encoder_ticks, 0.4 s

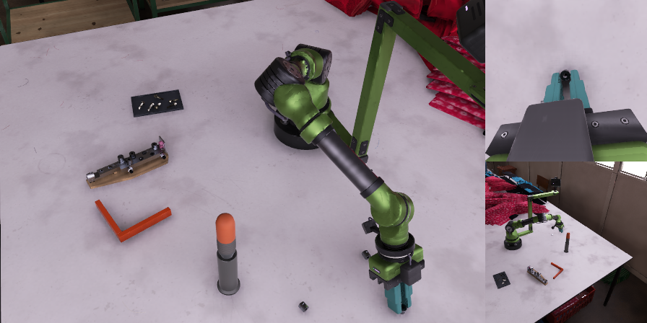R joints -44 63 59 89 -81 50 9, 65 556 18, -7 37 -93, 98 17 0, 15. Camera 510 875 858, -25 -67 -70, -93 35 -1
1550,2761,2718,3056,1131,2614,2154,15

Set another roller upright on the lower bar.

1551,2757,2720,3056,1136,2618,2150,12
